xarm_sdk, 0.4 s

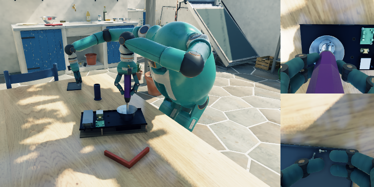R 489 -455 32, -13 10 -99, 16 98 8, 7, tips 0 -13 129, 12 11 131, -12 11 131. L 444 182 188, 2 1 -100, 92 -40 1, 23, tips 0 20 145, 12 -20 146, -12 -19 146. Base. Camera 892 1031 590, -48 -78 -39, -86 52 1
right.set_servo_cartesian([489.1, -454.7, 31.9, 175.5, -8.5, 171.3])
right.set_gripper_position(47)
right.move_thumb(0.0, -12.6, 129.1)
right.move_index(11.5, 11.4, 130.7)
right.move_middle(-11.5, 11.4, 130.7)
left.set_servo_cartesian([443.9, 182.0, 188.0, 179.3, -1.1, 66.6])
left.set_gripper_position(152)
left.move_thumb(0.0, 20.1, 145.0)
left.move_index(11.5, -19.8, 145.9)
left.move_middle(-11.5, -19.3, 145.7)
base.move(0.0, 0.0, 0.0)

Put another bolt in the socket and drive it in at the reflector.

right.set_servo_cartesian([487.4, -456.5, 32.9, 180.5, -9.2, 141.9])
right.set_gripper_position(49)
right.move_thumb(0.0, -12.8, 129.3)
right.move_index(11.5, 11.5, 130.2)
right.move_middle(-11.5, 11.5, 130.2)
left.set_servo_cartesian([443.7, 181.9, 189.1, 179.3, -1.1, 66.6])
left.set_gripper_position(51)
left.move_thumb(0.0, 5.1, 139.1)
left.move_index(11.5, -7.8, 141.9)
left.move_middle(-11.5, -7.4, 141.7)
base.move(-0.1, 0.0, 0.0)
